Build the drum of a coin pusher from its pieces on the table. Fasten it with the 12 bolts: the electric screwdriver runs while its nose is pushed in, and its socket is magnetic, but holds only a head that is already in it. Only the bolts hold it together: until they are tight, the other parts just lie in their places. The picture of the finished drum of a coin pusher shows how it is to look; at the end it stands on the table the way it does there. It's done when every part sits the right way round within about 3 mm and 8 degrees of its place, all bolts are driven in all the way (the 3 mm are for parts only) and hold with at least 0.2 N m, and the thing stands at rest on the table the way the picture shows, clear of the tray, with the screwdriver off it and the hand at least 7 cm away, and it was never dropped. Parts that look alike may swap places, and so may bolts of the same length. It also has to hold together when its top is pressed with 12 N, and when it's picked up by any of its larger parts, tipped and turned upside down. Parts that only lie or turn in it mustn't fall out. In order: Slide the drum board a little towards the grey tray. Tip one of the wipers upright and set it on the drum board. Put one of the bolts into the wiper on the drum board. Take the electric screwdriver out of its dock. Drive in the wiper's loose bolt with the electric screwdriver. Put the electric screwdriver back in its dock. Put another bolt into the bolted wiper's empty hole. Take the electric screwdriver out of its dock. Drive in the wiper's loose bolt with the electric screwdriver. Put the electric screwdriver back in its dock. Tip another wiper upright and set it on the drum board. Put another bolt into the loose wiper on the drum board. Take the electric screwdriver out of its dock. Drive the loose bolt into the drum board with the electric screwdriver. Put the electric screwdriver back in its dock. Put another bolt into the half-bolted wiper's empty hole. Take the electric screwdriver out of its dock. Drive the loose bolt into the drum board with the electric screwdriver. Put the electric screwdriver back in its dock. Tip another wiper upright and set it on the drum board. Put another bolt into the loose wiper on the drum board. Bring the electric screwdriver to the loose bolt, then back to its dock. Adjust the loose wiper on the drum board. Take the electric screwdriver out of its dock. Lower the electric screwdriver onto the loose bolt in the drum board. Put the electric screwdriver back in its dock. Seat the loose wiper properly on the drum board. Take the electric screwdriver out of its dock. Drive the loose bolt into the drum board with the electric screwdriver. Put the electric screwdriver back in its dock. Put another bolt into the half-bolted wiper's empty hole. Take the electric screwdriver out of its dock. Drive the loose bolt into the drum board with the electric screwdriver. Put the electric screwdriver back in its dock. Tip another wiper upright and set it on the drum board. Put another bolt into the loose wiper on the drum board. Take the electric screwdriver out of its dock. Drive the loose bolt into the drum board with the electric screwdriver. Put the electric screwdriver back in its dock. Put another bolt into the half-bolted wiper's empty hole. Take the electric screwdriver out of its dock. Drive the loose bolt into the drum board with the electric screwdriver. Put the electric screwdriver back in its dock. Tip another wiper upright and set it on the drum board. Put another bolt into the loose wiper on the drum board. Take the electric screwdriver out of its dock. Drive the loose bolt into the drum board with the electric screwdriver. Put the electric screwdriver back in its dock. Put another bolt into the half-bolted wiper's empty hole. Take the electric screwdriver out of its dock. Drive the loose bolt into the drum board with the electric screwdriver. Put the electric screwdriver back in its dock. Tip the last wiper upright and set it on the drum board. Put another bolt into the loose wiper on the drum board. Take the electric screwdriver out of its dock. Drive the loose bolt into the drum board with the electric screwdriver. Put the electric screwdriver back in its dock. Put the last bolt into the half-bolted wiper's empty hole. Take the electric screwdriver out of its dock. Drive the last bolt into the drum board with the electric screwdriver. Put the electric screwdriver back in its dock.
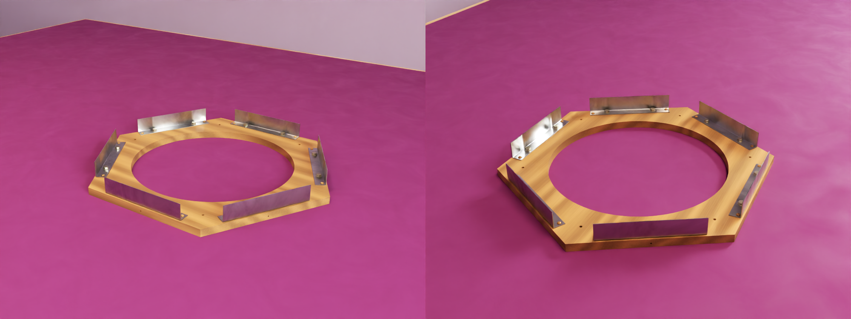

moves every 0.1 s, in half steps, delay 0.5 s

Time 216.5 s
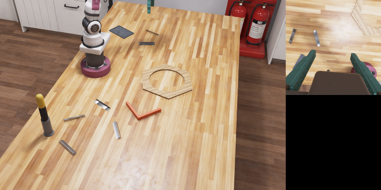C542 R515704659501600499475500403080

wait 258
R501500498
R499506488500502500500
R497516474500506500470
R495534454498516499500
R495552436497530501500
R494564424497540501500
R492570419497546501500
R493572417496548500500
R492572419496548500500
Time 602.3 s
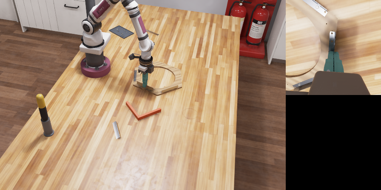C542 R507772570500600499446499416000

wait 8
R503504499
R504510497
R504510497
hold
hold
hold
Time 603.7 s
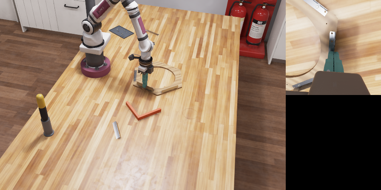C542 R507772570500600499446500416000

hold
hold
hold
hold
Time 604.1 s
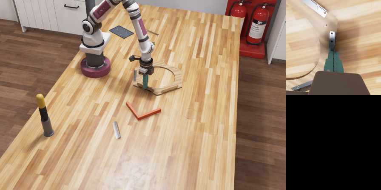C542 R508773570500600499446500416000

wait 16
R500502500
R500508500
R500510500
hold
R500504500
R500502500
hold
hold
hold
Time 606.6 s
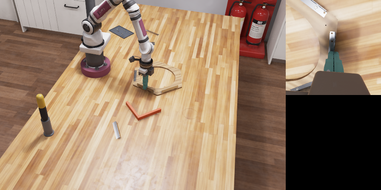C542 R508775570500600499446500416000

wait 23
R500502500500500500514
R500502500500500500512
hold
hold
hold
R500488500
R500476500
R500472500
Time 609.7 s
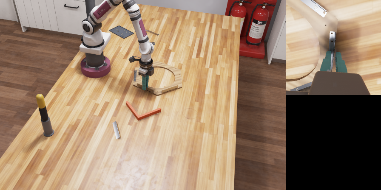C542 R508775570500600500446500416012

R500474500
R500482500
hold
hold
hold
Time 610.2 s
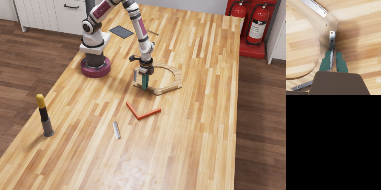C542 R508773570500600499446500416012

hold
hold
hold
hold
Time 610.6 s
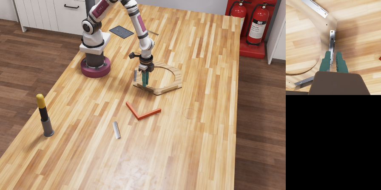C542 R508769570500600499446500416012

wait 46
R506498510
R514494527
R517492552500490500500
R515492580500476500500
R508494599500458500500
R501496609502442501503
R494498610502430501500
R491498608503426499500
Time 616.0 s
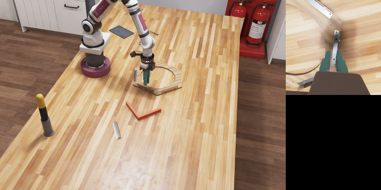C542 R510768575500600499448499415012

R485498606503424499497
R484500603504424502500
R483500602504424502500
R482500600504424502500
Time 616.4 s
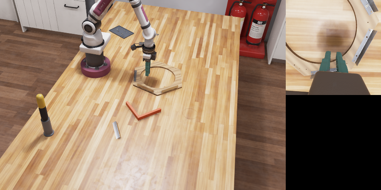C542 R511767596500600498483498401013

R480500599502424501500
R479500601502422501500
R477500600504422502500
R475500599504424502500
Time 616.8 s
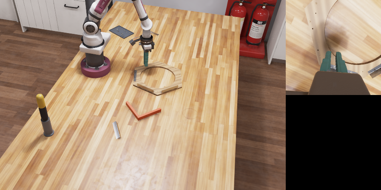C542 R509767617501600498536498407010

R473502600504424502500
R471504599504424502500
R470502596504424502500
R470500596502424501500
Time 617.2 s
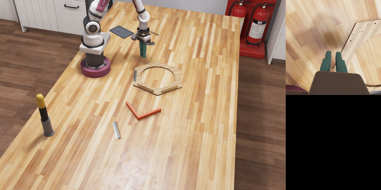C542 R505767635501600497575497434010

R467502597502422501500
R465502596504422502500
R465502596503424504500
R464502596501424503500
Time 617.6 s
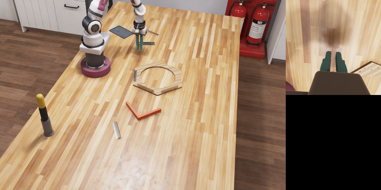C542 R499767658502600498599498488010

R462502595502422501500
R462502595504422502500
R460502594504424502500
R456502594502424501500
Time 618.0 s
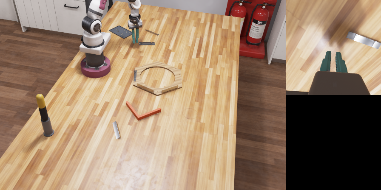C542 R492767678503600498591498541010

R454502593502424501500
R452504592502424501500
R448506591502424501500
R442506590502428501500
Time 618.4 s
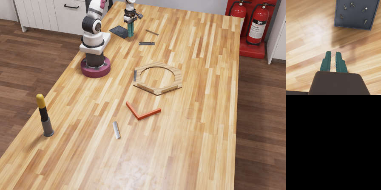C542 R484768697503600499557499582010

R440506580502442501500
R442506566502464501500
R452506546501482503500
R464508525
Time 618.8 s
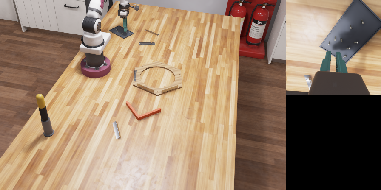C542 R474768716504600499507500600010

R477506511504498502500
hold
hold
hold
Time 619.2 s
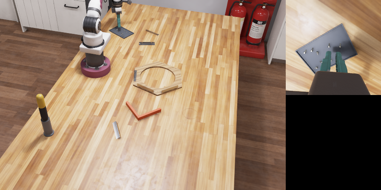C542 R463770729504600500478501598010

hold
hold
hold
hold
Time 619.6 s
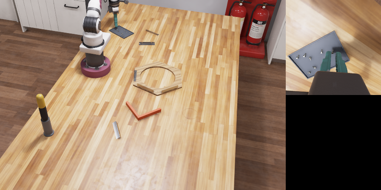C542 R460770731503600501477500597010

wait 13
R502504501
R508518502
R519536502
R521540503
R513524502
hold
hold
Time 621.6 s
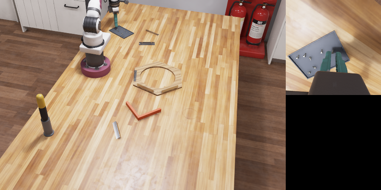C542 R460771731503600501478500597010

hold
hold
hold
hold
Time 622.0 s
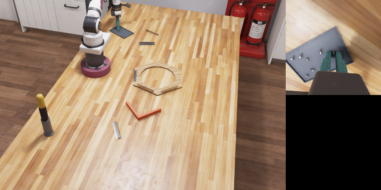C542 R463777731503600501478500597010

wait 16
R502500501500500500490
hold
hold
hold
hold
hold
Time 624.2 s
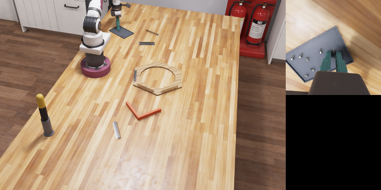C542 R463777731503600501478499597009

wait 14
R500498500
R504484497
R512468493
R532464469496504500500
R549468443492512498500
R556476420485524495500
R555480411477532492500
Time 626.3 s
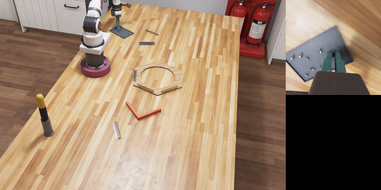C542 R464776731503600501478499597006

R552484403472540489500
R550488400470544488500
R548490399470544488500
R547490396470544488500
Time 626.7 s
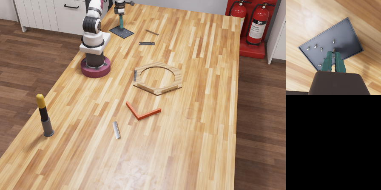C542 R472769721504600497486504599006

R545490395468546487500
R542492396469546485500
R540494397469546485500
R541494395469544485500
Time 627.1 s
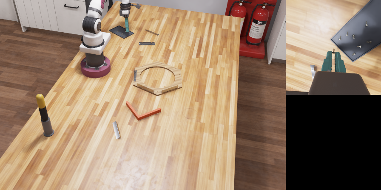C542 R483767701507597478516521597006

R539494394467544485500
R537494394467544485500
R537494394467544482500
R537494394467542482500
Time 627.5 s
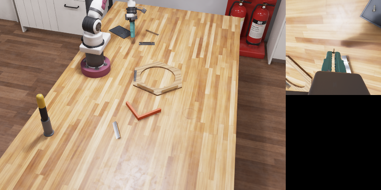C542 R491765682505591460543534583006

R534494395467542482500
R533494394467540482500
R533496394467540482500
R533496392464538483500
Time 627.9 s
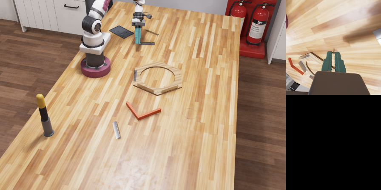C542 R499764661497581442570543557006

R532498391464538483500
R531498393465536481500
R527498391465536481500
R525498390462534482500
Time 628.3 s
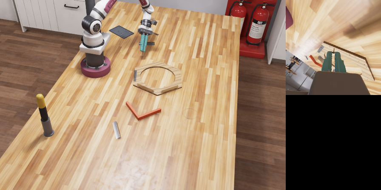C542 R507763636485566426589542519006

R523500391462532482500
R522502393464530483500
R519502394464528483500
R516502392465524486500
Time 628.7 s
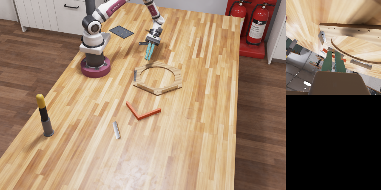C542 R513762614470550419594532485006

R510506390470520488500
R504512393477514492500
R495526416486506496500
R491538445495500497500
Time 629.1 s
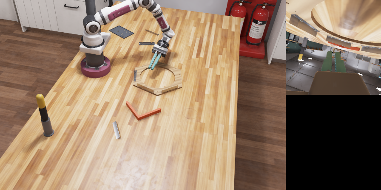C542 R517762594457536417590516460006

R490540469
R493534486
R497520496
hold
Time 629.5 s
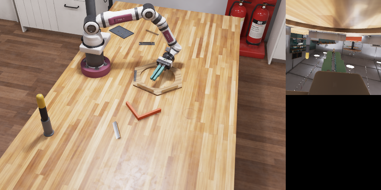C542 R518765571447523418584501446006

R500502500
hold
hold
hold
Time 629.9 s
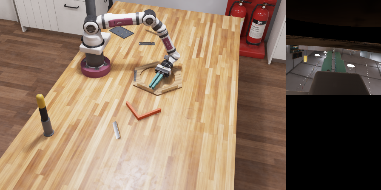C542 R516771567448523418584500446006

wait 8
R498502499
R496504498
R495504497
hold
R500502500
hold
R500502500
